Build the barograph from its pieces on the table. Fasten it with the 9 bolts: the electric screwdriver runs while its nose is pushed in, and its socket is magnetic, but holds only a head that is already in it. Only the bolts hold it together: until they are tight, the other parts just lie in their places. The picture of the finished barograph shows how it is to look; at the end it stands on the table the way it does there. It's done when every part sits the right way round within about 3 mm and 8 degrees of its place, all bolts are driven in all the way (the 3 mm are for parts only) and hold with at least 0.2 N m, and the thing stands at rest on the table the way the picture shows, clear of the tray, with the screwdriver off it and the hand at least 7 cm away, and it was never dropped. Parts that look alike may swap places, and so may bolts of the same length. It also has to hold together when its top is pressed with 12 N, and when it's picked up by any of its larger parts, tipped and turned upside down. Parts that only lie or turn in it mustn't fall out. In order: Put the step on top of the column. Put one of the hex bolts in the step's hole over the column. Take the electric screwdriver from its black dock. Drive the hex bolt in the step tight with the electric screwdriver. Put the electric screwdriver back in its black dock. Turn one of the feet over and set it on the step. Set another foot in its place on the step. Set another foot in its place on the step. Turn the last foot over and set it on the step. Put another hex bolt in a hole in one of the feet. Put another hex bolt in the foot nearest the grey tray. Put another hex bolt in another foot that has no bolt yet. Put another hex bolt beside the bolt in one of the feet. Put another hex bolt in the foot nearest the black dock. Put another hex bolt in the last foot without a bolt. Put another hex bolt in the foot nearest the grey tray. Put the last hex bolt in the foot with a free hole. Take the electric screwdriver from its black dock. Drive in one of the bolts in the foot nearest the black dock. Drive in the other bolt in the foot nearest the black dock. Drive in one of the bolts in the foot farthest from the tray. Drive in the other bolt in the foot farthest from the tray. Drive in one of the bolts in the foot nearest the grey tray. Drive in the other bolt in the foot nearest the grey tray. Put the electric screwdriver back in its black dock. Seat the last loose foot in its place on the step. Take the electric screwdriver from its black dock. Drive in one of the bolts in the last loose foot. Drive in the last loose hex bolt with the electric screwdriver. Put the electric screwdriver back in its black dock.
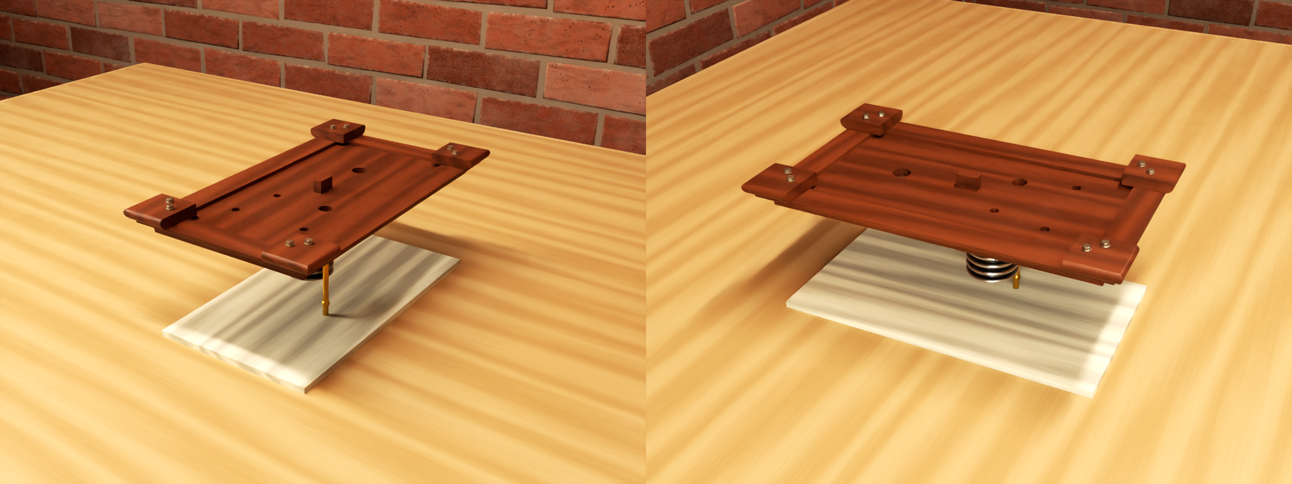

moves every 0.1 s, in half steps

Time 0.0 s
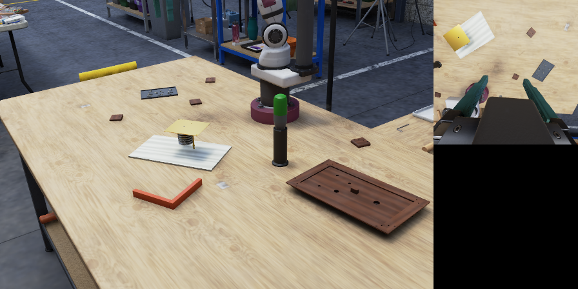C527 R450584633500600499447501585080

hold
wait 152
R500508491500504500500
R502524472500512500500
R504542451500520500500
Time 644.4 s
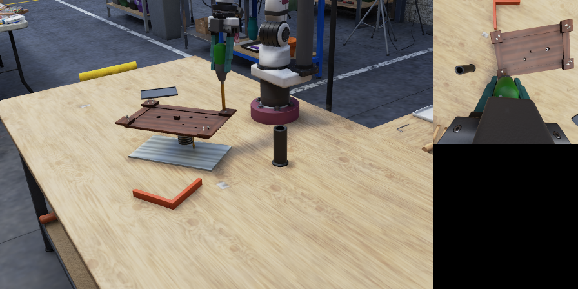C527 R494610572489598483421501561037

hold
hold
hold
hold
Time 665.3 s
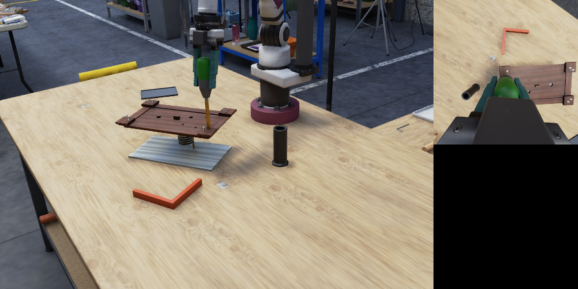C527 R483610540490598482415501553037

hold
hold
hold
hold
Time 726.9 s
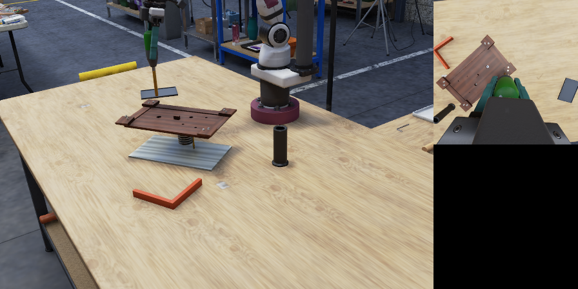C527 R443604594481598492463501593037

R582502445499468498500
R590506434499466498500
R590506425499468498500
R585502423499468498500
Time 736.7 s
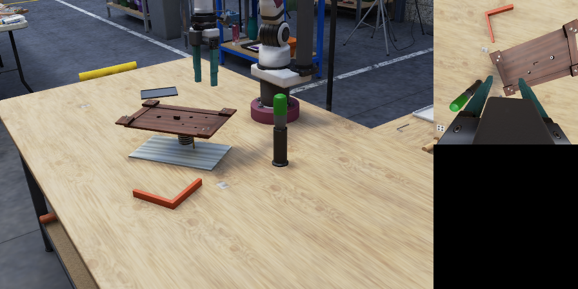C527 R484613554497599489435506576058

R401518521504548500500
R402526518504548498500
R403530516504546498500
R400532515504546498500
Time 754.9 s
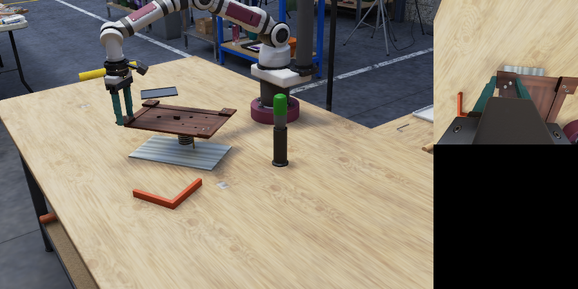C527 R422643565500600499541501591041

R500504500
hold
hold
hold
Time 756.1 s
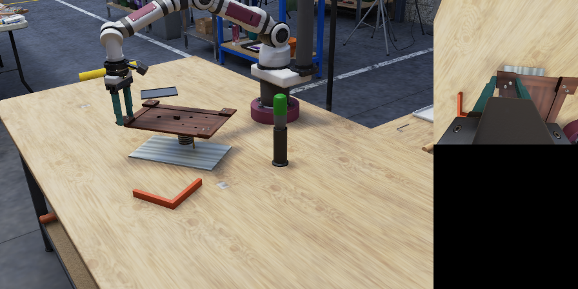C527 R422643565500600499541501591041

hold
hold
hold
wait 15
R500504500502500499514
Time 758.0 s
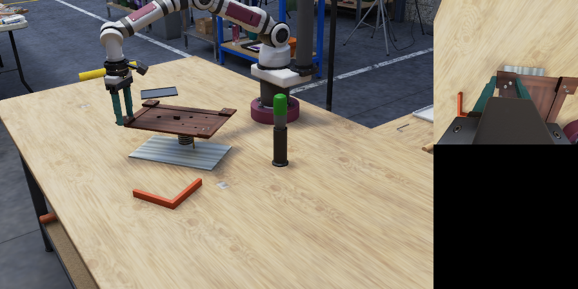C527 R422643565500600499541501591041

R500504500502500499509
hold
hold
hold
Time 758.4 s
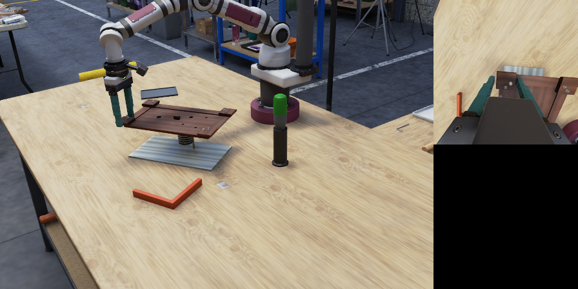C527 R422643565501600500541500591050

hold
hold
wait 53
R500492500
R500480500
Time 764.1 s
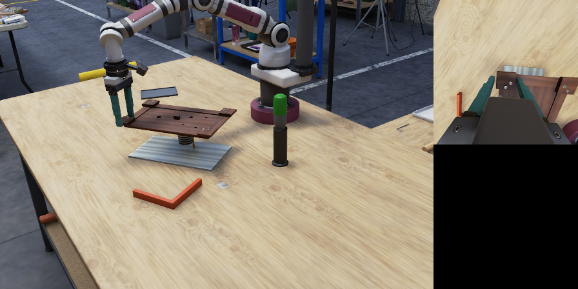C527 R422643565501600500541500591050

R500476500
R502476499
R513472498498496501500
R527466495499488503503
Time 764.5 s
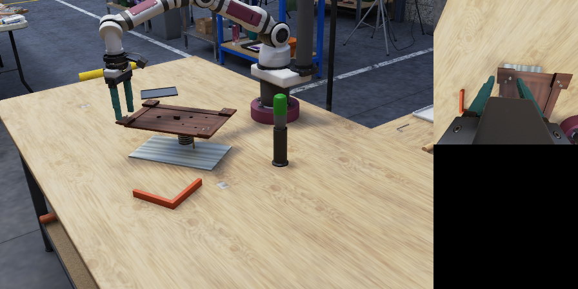C527 R423638565500600500541500591050

R550464493499476503500
R574462487499464503505
R589462486499456503500
R595462488499452503500
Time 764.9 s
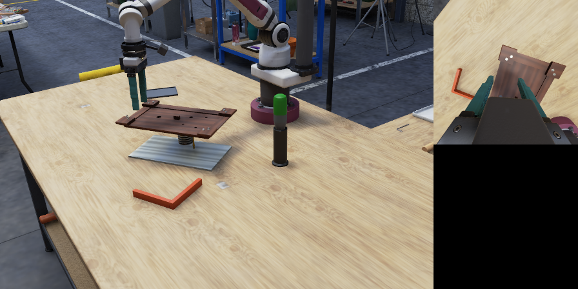C527 R438629562497600498516503599055

R597466489498452501500
R596468490498452501505
R595470488498450501500
R595470488498450501500
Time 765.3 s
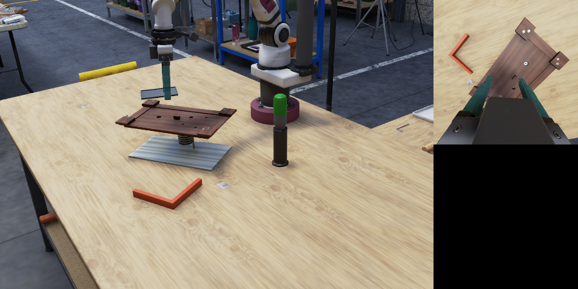C527 R458622560495600494479505598060

R597474487499452503500
R601478482497452504500
R604482479496450502500
R606486475498452501505
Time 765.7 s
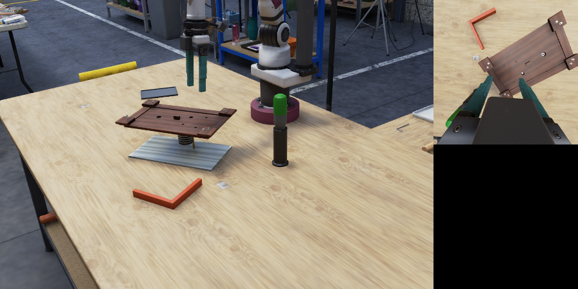C527 R477617557493599491450505586060

R605494473498452501500
R604498472498452501500
R604502474496452502500
R604504479496450502497
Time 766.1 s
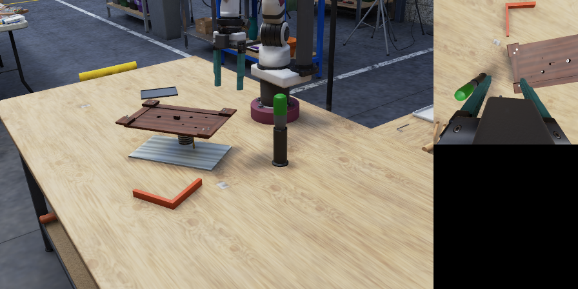C527 R502616550494599486420503559065

R604502483496448502500
R605502490495446503507
R600504499495448503500
R593502502496452500500
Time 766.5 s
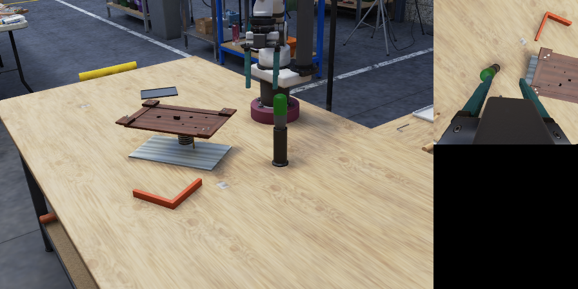C527 R524617548496598481403500524062

R567508500497466499500
R538520494499482498500
R517518494499492498500
R505508497
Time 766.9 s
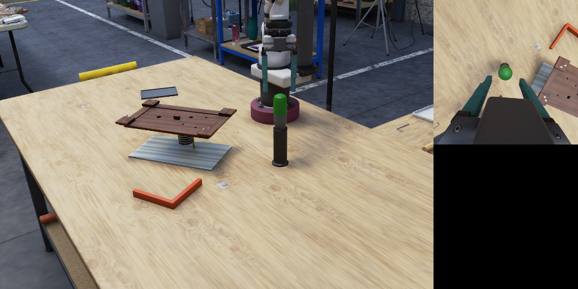C527 R533619547498598480400500508062

hold
hold
hold
hold
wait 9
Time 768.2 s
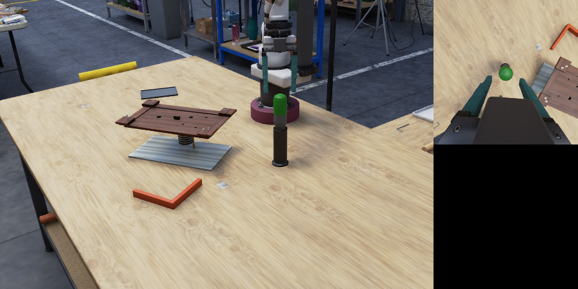C527 R533620547499598479400501508062

R501516497
R503538492
R501556488
R498566487
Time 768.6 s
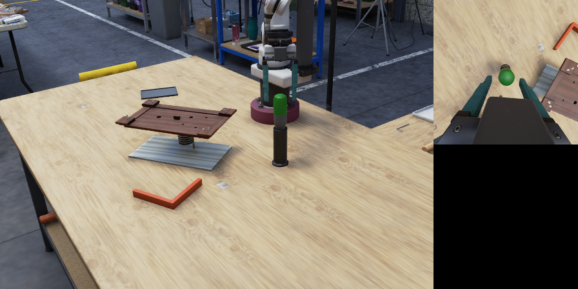C527 R534627546499598480400501508062

R498556487
R498540492
R497526495
R498518496
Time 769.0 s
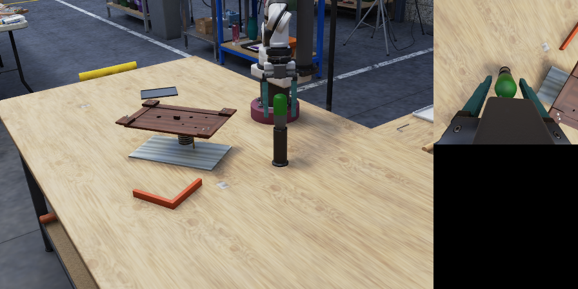C527 R533636544499598480400501508062

R500516496
R500516496
R501510497
hold
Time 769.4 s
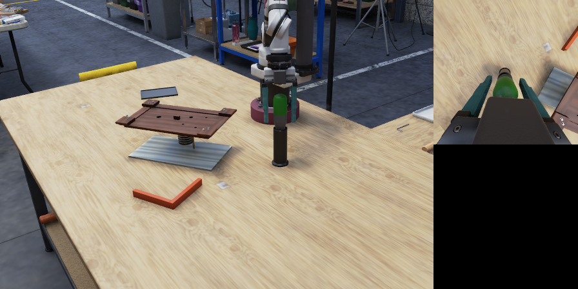C527 R533640543499598479400501508062

R500500500
R500500500500500500460
R500500500500500500460
R500500500500500500460
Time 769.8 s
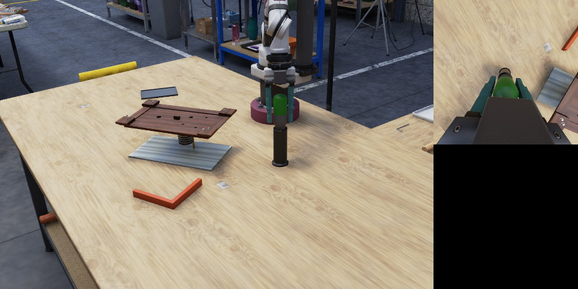C527 R533640543499598479400501508045

R500500500500500500460
R497500499500500500490
R497500499500500500490
R497500499501500502490
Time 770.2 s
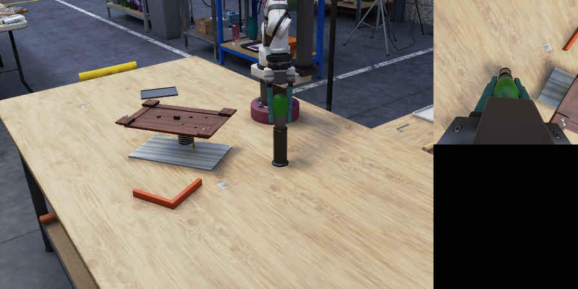C527 R533640543500598480400501508037

hold
hold
hold
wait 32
R497492499
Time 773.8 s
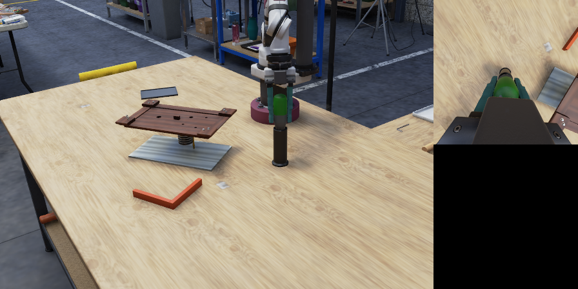C527 R533640543499598480400501508037

R496466497
R496442497
R498432501
R498430501
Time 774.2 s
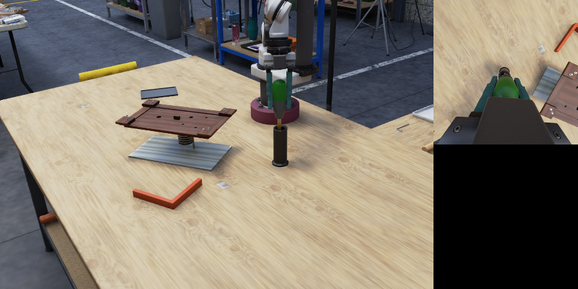C527 R533628543499598480400500508037

R500430500
R502430499
R504432498
R497440499
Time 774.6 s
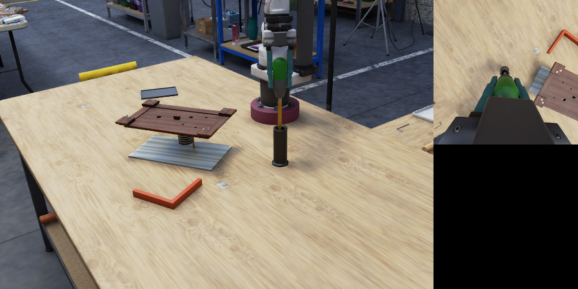C527 R533613543499598480400500507037

R480456501499504498500
R460472505499512498500
R434482507500520500500
R413488510501524502500
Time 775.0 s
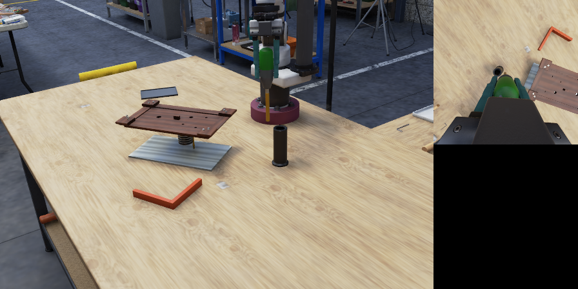C527 R522608544498598480402502518037

R402494514501526502500
R395494515499528503500
R395494518499528503500
R396494521502528504500
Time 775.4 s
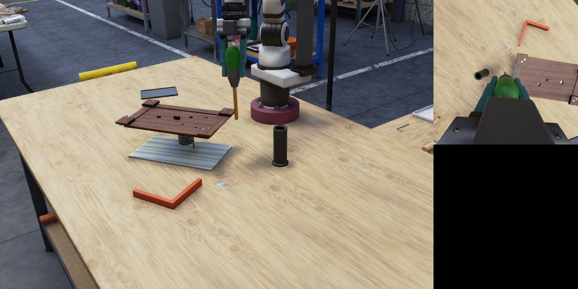C527 R500607548495598480407502537037

R396496521502528504500
R398498520499528503500
R397494518499528503500
R395492519501528502500
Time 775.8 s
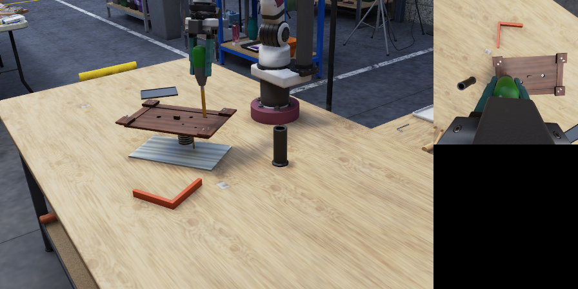C527 R478606552491598482417502555037

R394496520501528502500
R394498520499528503500
R394500520500528504500
R392500521502528504500
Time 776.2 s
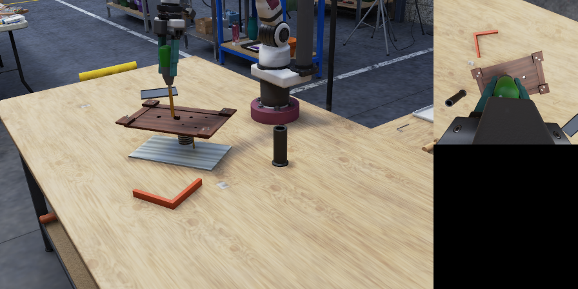C527 R458606557487598484428502570037

R396498521501528502500
R401496521499528503500
R409494519499526503500
R421496517499522503500
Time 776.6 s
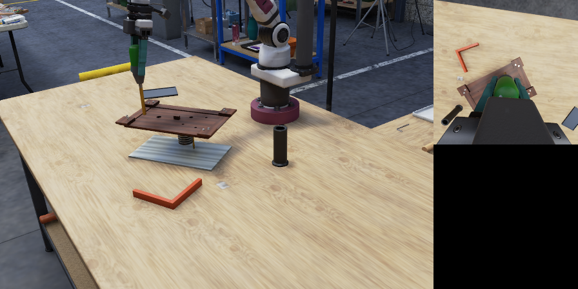C527 R435605562485598488445502584037

R445502510499516503500
R465506506499510503500
hold
R496500500
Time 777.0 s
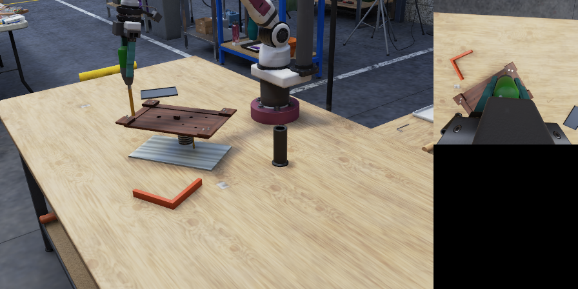C527 R428606563483598488451502587037

hold
hold
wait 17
R493496504
R486494507
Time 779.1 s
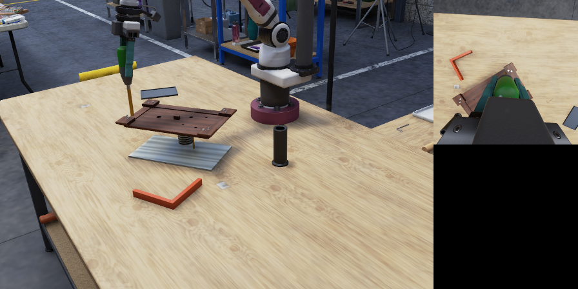C527 R428606563483598489450501587037

R482496509
R483498506
R488500504
R492502502
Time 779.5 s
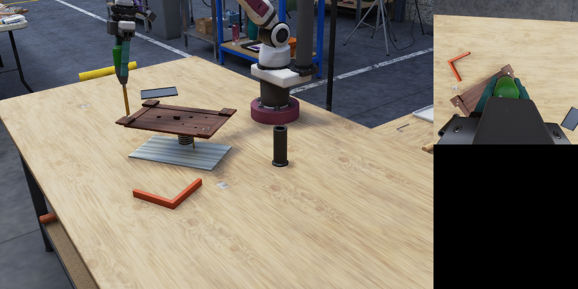C527 R424606565483598488450502587037

R496504502
R500506500
R500504500
R500502500
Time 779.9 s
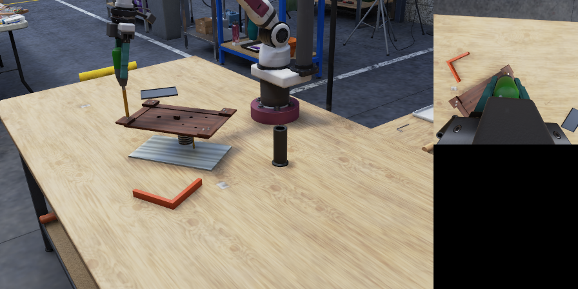C527 R424608565483598488450501587037

R500502500
R501504502
R501504502
R501506502
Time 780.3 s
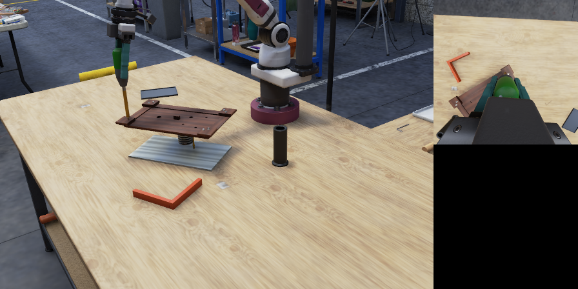C527 R424608565483598488450502587037

hold
R500506500
hold
R501508502
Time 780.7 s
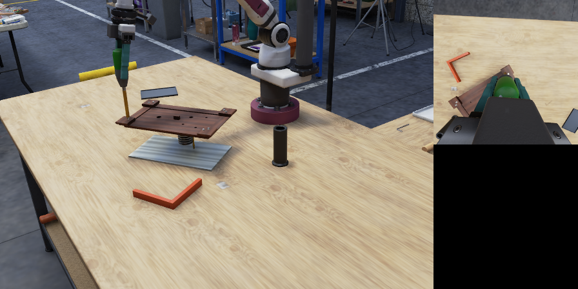C527 R424608565482598488450502587037

hold
hold
R500506500
R500506500
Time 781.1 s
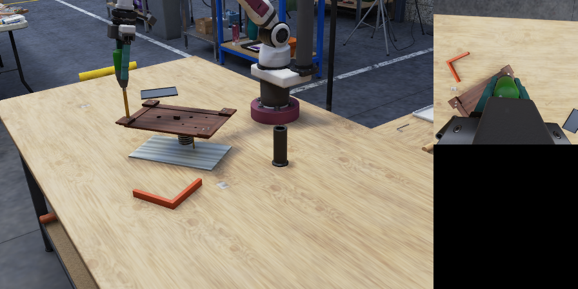C527 R424609565483598488450502587037

R500506500
R500506500
hold
hold
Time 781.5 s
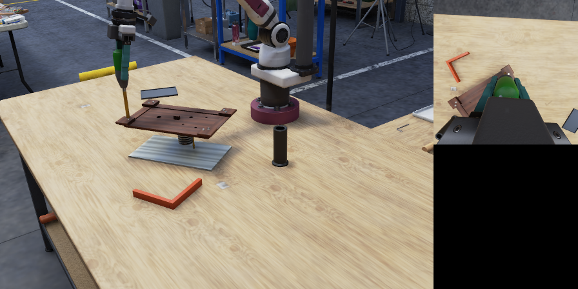C527 R424609565483598488450502587037

hold
hold
hold
hold
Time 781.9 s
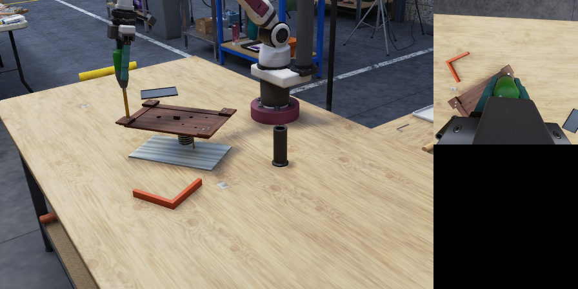C527 R424609565483598488450502587037

hold
hold
hold
hold
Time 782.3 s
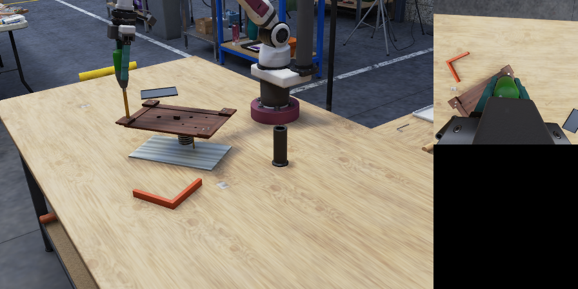C527 R424609565483598488450502587037

hold
hold
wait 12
R500506500
hold
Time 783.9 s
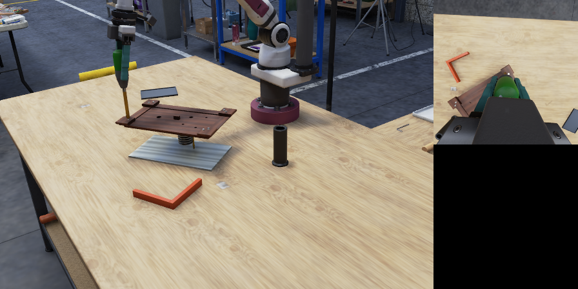C527 R424609565483598488450502587037

hold
R500506500
R500508500
R501508502
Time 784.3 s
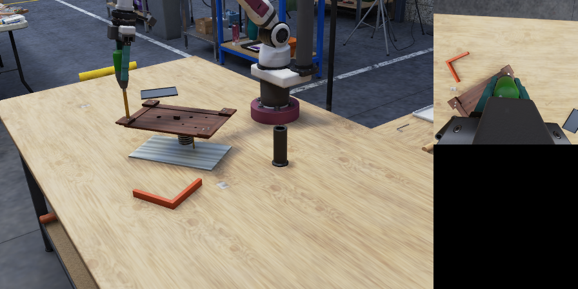C527 R424609565483598488450502587037

R501508502
hold
hold
hold
